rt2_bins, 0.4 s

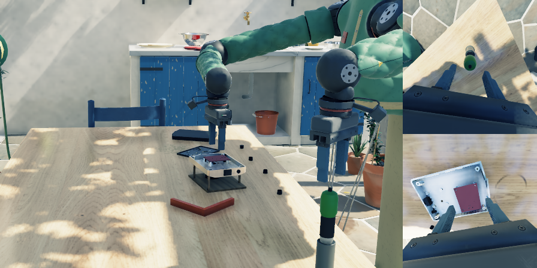R 654 179 119, 0 1 -100, 23 -97 -1, 68. L 533 905 245, 0 0 -100, 77 63 0, 60. Camera 951 1983 593, -13 -96 -24, -99 13 2

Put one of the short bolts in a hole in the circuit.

0 135 84 129 128 128 133 190 128 128 128 128 128 128 117
